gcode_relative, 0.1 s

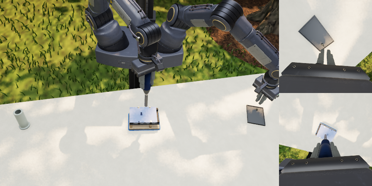R 474 49 241, -1 0 -100, 57 -82 0, 32. L 358 584 57, -14 3 -99, -81 -58 10, 9. Base. Camera 1233 56 920, -72 -3 -69, -5 100 0

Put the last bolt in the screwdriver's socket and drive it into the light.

T1 G91 G1 X0.0 Y0.0 Z0.0 A0.0 B0.0 C0.0 S0.0
T2 G91 G1 X-0.2 Y0.3 Z-2.7 A1.3 B0.8 C6.3 S9.3
